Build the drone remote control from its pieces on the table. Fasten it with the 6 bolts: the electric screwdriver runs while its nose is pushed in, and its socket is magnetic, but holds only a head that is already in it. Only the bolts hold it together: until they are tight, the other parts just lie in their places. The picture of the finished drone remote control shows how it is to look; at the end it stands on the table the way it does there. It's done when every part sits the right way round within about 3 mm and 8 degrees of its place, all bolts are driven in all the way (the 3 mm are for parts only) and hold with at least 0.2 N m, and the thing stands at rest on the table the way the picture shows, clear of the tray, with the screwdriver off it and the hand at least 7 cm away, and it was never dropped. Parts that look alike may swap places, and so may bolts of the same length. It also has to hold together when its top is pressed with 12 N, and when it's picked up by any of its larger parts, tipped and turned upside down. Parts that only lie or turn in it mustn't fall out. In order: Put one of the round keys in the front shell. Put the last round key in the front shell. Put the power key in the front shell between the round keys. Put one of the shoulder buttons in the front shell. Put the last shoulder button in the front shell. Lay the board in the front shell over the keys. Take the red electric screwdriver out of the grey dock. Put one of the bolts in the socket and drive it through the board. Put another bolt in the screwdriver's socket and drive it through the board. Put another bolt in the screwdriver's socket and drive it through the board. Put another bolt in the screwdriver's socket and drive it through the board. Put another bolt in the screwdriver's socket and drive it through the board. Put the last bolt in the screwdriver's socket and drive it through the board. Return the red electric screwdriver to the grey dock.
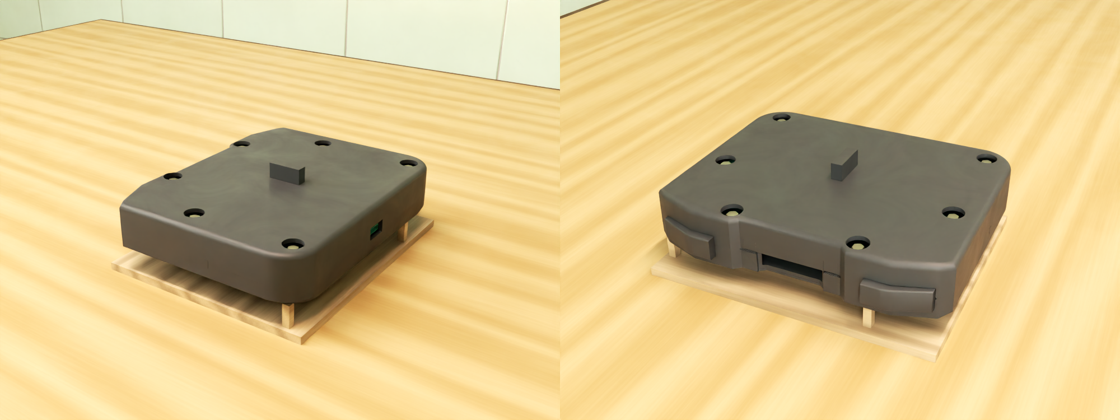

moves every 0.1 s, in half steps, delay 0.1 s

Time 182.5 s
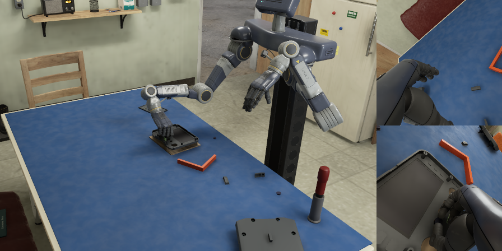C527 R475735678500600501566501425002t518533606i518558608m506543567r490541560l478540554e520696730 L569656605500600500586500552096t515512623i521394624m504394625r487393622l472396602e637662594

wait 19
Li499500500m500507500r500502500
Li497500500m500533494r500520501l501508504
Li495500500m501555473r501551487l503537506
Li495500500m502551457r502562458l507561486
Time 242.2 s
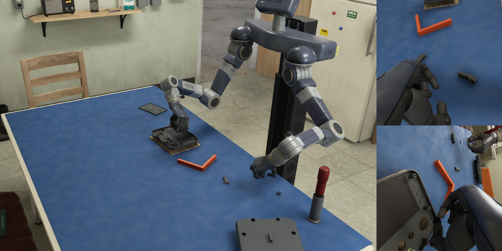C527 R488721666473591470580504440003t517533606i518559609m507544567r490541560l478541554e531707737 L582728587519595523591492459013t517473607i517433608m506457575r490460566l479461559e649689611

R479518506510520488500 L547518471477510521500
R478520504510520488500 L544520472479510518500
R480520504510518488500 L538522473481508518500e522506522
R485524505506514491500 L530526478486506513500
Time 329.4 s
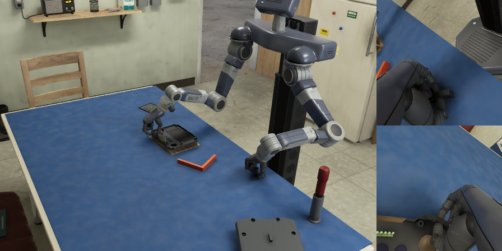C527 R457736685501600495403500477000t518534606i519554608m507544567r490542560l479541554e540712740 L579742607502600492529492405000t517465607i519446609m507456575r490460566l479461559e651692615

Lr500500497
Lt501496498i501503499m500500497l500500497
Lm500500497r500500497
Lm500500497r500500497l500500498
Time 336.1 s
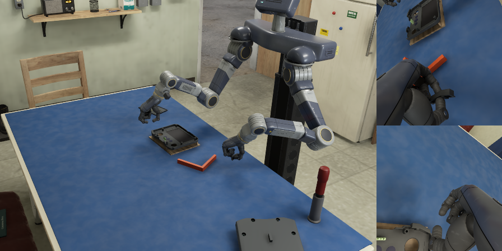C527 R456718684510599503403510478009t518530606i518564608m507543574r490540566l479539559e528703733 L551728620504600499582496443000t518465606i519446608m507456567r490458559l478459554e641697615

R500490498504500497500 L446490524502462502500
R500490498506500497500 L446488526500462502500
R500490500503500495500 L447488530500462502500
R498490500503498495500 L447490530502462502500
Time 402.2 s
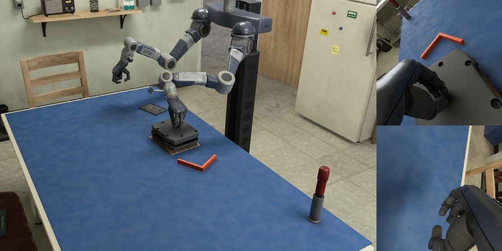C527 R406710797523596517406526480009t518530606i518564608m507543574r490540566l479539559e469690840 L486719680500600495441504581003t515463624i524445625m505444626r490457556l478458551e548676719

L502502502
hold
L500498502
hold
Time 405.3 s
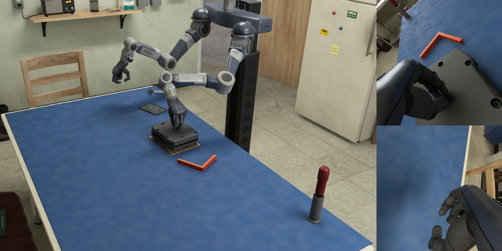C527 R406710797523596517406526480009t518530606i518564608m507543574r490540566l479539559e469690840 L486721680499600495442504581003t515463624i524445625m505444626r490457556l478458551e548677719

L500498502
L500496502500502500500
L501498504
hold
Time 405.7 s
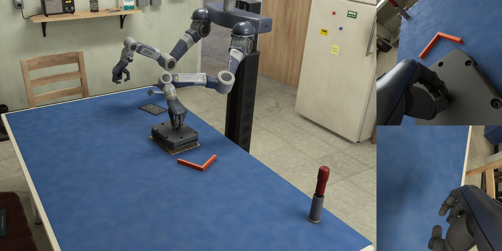C527 R406710797523596517406526480009t518530606i518564608m507543574r490540566l479539559e469690840 L486721680500600495442504581003t515463624i524445625m505444626r490457556l478458551e548676719

L503498504
hold
hold
hold
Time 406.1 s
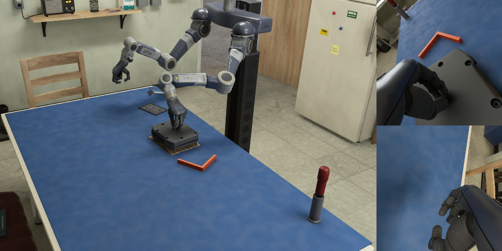C527 R406710797523596517406526480009t518530606i518564608m507543574r490540566l479539559e469690840 L486722680500600495442504582003t515463624i524445625m505444626r490457556l478458551e548676719

hold
hold
hold
Lm500508496
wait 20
L502498502498498502500
L502502502497498505500
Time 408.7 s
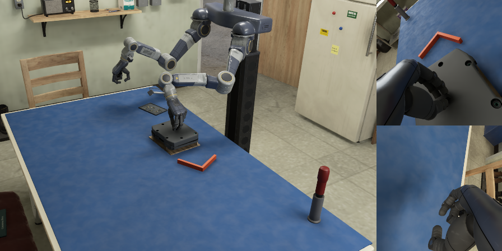C527 R406710797523596517406526480009t518530606i518564608m507543574r490540566l479539559e469690840 L486722680499600495442504581003t515463624i524445625m506444625r490457556l478458551e548676719

L503504504
L502502502
L502500502498500500500
hold
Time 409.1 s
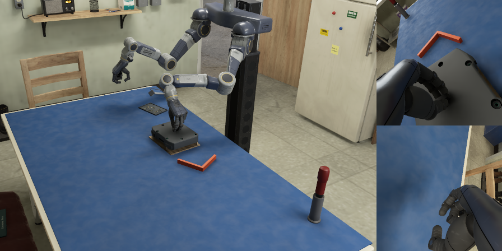C527 R406710797523596517406526480009t518530606i518564608m507543574r490540566l479539559e469690840 L486723680498600494441504581003t515463624i524445625m506445625r490457556l478458551e549677719

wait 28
Lt503484494
hold
hold
hold
hold
hold
hold
hold
hold
hold
hold
hold
hold
hold
hold
hold
hold
hold
hold
hold
hold
hold
hold
hold
hold
Lt502485494
hold
hold
Li499507498
Lt502484495
hold
hold
hold
hold
hold
hold
Li498507497
hold
L500500502t502486495i498506498m500506497
Lt501493498i499503499m500503499
Lt500501500i501500500m500499500
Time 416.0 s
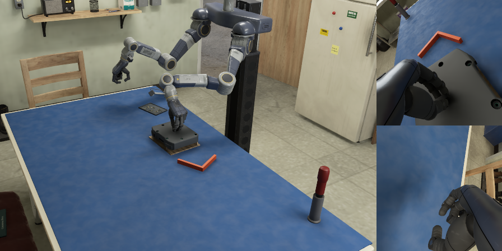C527 R406710797523596517406526480009t518530606i518564608m507543574r490540566l479539559e469690840 L486723680497600493441504581004t515463624i524445626m506444625r490457556l478458551e549677719

Lt500502500i501498500m500498500
Lt500503500i500497500m500497500
Lt500504500i500496500m500496500
Lt500509500i499491500m500492500r500502502l500501501
Lt500509500r500502506l501502505
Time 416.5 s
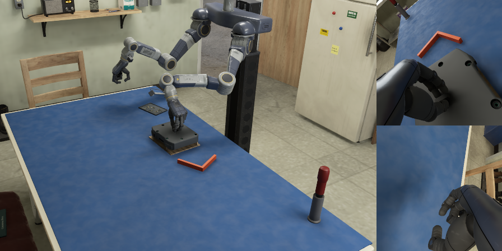C527 R406710797523596517406526480009t518530606i518564608m507543574r490540566l479539559e469690840 L486723680497600493441504581009t515466624i524442626m506441626r490457556l478458551e549677719

Lt500508500i499495500r500500505l500501504
Lt501505500r500500503l501501506
Lr500500502
L502496502r500500502l501501504
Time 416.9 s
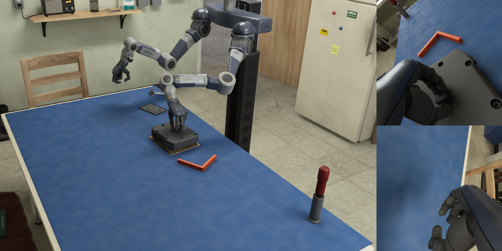C527 R406710797523596517406526480009t518530606i518564608m507543574r490540566l479539559e469690840 L486723680497600493441504581025t515474624i524435626m506435626r490459561l478460555e549678719

L502490502t500501500r500500502l500500502
L500484502t500498500r500500502
L500478502t500496500r500500502
L499470504500502502500
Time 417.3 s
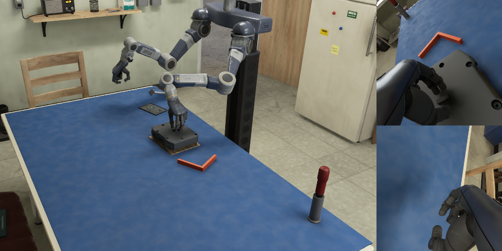C527 R406710797523596517406526480009t518530606i518564608m507543574r490540566l479539559e469690840 L486722680497600493441504581026t515476624i524434626m506435626r490459564l479461559e549677719

L495464505501504504500r500501501
L489458506501508506500r500501501
L481456510502514510500
L474452513505520515500t499500500e506482489
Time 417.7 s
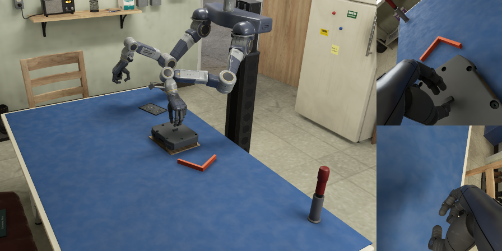C527 R406710797523596517406526480009t518530606i518564608m507543574r490540566l479539559e469690840 L485714680495600494444502583023t516472624i524434626m506435626r490460566l479461559e549675718

L468450516508524519500
L464450517510524519500
L464452515512522518500
L468458512511520514500
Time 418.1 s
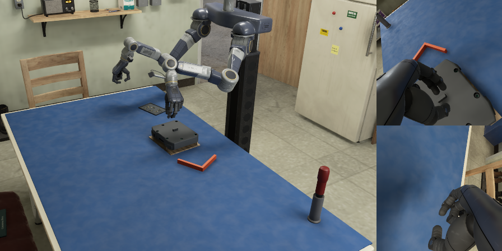C527 R406710797523596517406526480009t518530606i518564608m507543574r490540566l479539559e469690840 L477704684482598501459491591023t515472624i524434626m506435626r490460566l479461559e551672716

L476468511508516513500
L485480509506508509500
L495492505503502504500
hold
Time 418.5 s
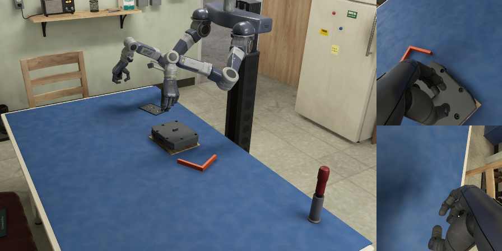C527 R406710797523596517406526480009t518530606i518564608m507543574r490540566l479539559e469690840 L471697686474596510471482594023t515472624i524434626m506435626r490460566l479461559e551670715

hold
L502498502
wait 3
Lt503499500i500500499
Lt522492499i500497496m500497498r500500503l500500501
Lt544472488i500491490m500495494r499495511l500501505
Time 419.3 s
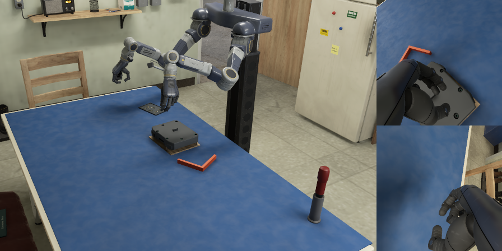C527 R406710797523596517406526480009t518530606i518564608m507543574r490540566l479539559e469690840 L471697686473596510471482594022t515472624i523435625m506435626r490460566l479461559e551670715

Lt548454472i500488484m499488492r498484528l496493518
Lt527443459i500489486m499484489r497472533l493481526
Lt507458467i500492492m499487492r498466527l493472523
Lt499479481i500495495r499478512l493478514
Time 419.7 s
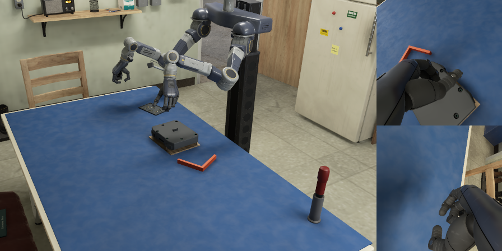C527 R406710797523596517406526480009t518530606i518564608m507543574r490540566l479539559e469690840 L471697686474596511471482594000t569429599i523424609m505423616r488446593l476455577e551670715

Lt496492494m500497498r500488504l495489505
Lt497497498l497495502
Lr500498500l498498500
Lt499499499l499499500
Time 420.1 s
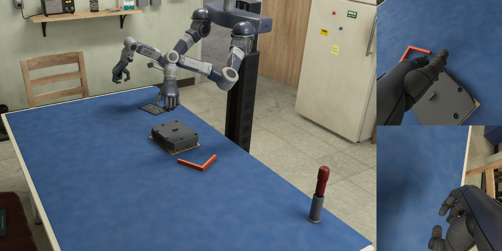C527 R406710797523596517406526480009t518530606i518564608m507543574r490540566l479539559e469690840 L471697686473596510471482594000t566406581i523419605m505416611r487423606l469433591e551670715

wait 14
B500501500
B499505500
B499512500
B498519500
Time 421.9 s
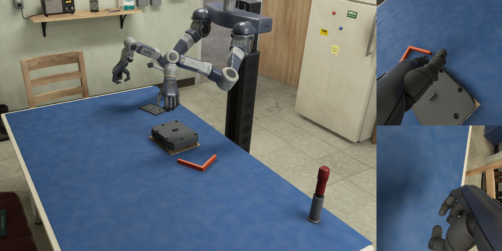C527 R406710797523596517406527480009t518530606i518564608m507543574r490540566l479539559e470690840 L471697686474596510471482594000t565405580i523419604m505416611r487422606l468432591e551670715

B497526500
B496532500
B496538500
B496543500
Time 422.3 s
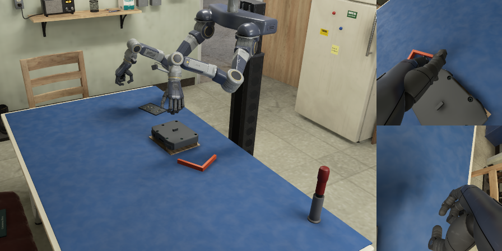C527 R413710788523596517406527480009t518530606i518564608m507543574r490540566l479539559e476690831 L478697677474596510471482594000t565405580i523419604m505416611r487422606l468432591e558670706

B495548499
B494553499
B494557500
B494561500
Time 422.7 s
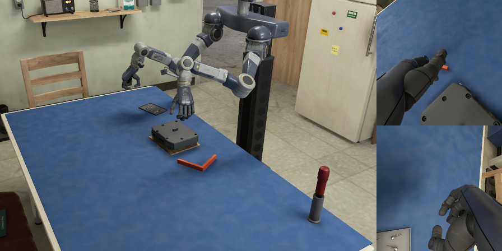C527 R425710772523596517406527480009t518530606i518564608m507543574r490540566l479539559e489690815 L490697661474596510471482594000t565405580i523419604m505416611r487422606l468432591e570670689

B493564500
B493566500
B493568500
B493569500
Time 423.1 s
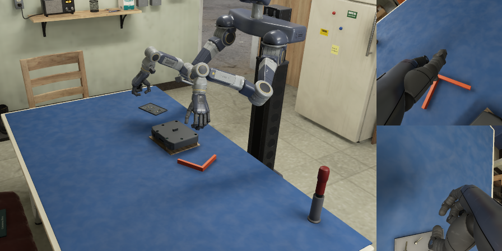C527 R442710750523596517406526480009t518530606i518564608m507543574r490540566l479539559e506690793 L507697638474596510471482594000t565405580i523419604m505416611r487422606l468432591e587670667

B492569499
B492569499
B493569500
B493567500
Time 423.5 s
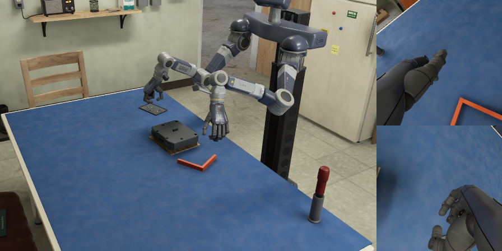C527 R461710726523596517406526480009t518530606i518564608m507543574r490540566l479539559e525690768 L526697614474596511471482594000t565405580i523419604m505416611r487422606l468432591e605670643

B493564500
B493561500
B494558500
B494554499
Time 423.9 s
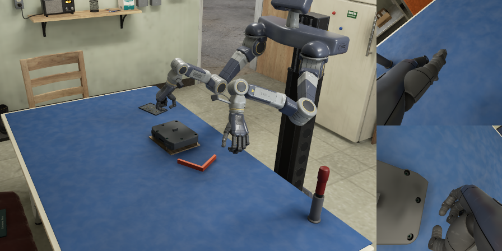C527 R478710702523596517406526480009t518530606i518564608m507543574r490540566l479539559e542690746 L543697591473596511471481594000t565405580i523419604m505416611r487422606l468432591e623670620

B495550499
B495545500
B496539500
B497533500
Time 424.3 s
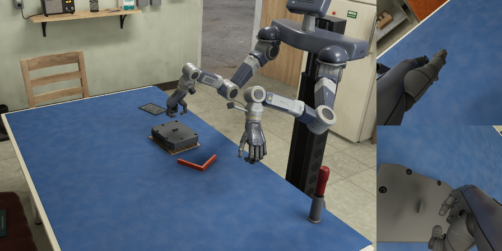C527 R492710685523596517406526480009t518530606i518564608m507543574r490540566l479539559e555690728 L556697573473596511471482594000t565405580i523419604m505416611r487422606l468432591e636670602

B497527500
B498521500
B499514500
B499508500
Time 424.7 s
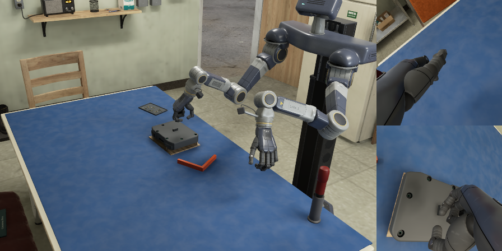C527 R499710675523596517406526480009t518530606i518564608m507543574r490540566l479539559e563690718 L564697564473596511471482594000t565405580i523419604m505416611r487422606l468432591e643670592

hold
hold
hold
hold
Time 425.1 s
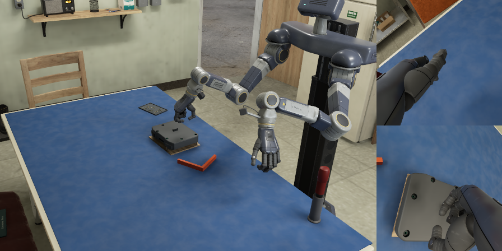C527 R500710674523596517406526480009t518530606i518564608m507543574r490540566l479539559e564690716 L565697562474596511471482594000t565405580i523419604m505416611r487422606l468432591e645670591

hold
hold
hold
hold
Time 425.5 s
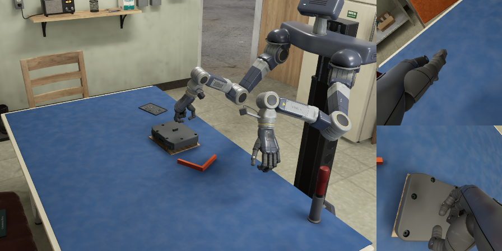C527 R500710674523596517406526480009t518530606i518564608m507543574r490540566l479539559e564690716 L565697562474596511471482594000t565405580i523419604m505416611r487422606l468432591e645670591

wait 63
L504496499
L514490487497502507500
L527482472497504515500
L543474457496506521500
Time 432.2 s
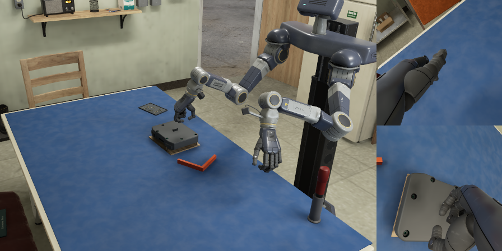C527 R500710674523596517406527480009t518530606i518564608m507543574r490540566l479539559e564690716 L567696560471595510473482595000t565405580i523419604m505416611r487422606l468432591e646670590

L551468446493508528500
L558468440492510532500e586528500
L562468440492510534500
L561472444491510536500
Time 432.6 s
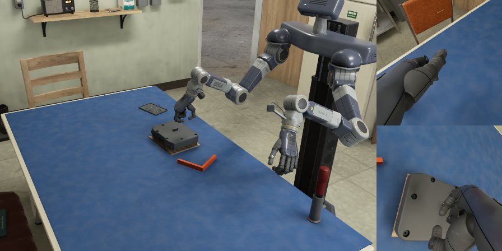C527 R501710674523596517406526480009t518530606i518564608m507543574r490540566l479539559e564690716 L577689547452587508483482597000t565405580i523419604m505416611r487422606l468432591e662676589

L558478451491512536500
L554480453491512536500e560538527
L553480456491510536500
L551484460491510536500
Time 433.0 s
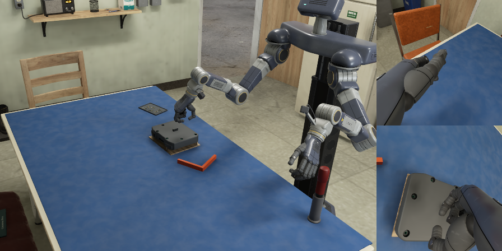C527 R501710674523596517406526480009t518530606i518564608m507543574r490540566l479539559e564690716 L588684536431572508496485599000t565405580i523419604m505416611r487422606l468432591e678685594

L550488464490510534500
L547494471492510534500
L543498478492510536500
L539502480491510536500
